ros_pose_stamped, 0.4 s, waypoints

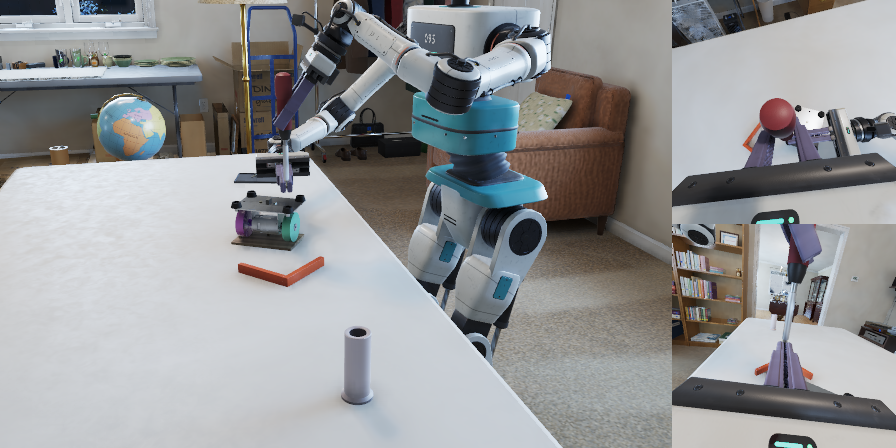R 543 71 151, 26 96 -8, 96 -26 0, 3. L 555 79 299, 55 -16 -82, -26 -97 1, 30. Base. Camera 981 1400 572, -36 -87 -34, -92 39 0
right_pose: {position: {x: 0.5430, y: 0.0710, z: 0.1513}, orientation: {x: -0.585, y: -0.445, z: -0.538, w: 0.413}}
right_gripper: {position: 0.0030}
left_pose: {position: {x: 0.5547, y: 0.0786, z: 0.2991}, orientation: {x: 0.946, y: -0.125, z: 0.296, w: 0.043}}
left_gripper: {position: 0.0302}
base: {forward: 0.0000, left: 0.0000, turn_left: 0.000}

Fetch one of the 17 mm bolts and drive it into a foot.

right_pose: {position: {x: 0.5431, y: 0.0709, z: 0.1534}, orientation: {x: -0.583, y: -0.445, z: -0.540, w: 0.414}}
right_gripper: {position: 0.0042}
left_pose: {position: {x: 0.5529, y: 0.0772, z: 0.2984}, orientation: {x: 0.946, y: -0.126, z: 0.296, w: 0.041}}
left_gripper: {position: 0.0000}
base: {forward: -0.0001, left: -0.0001, turn_left: 0.000}
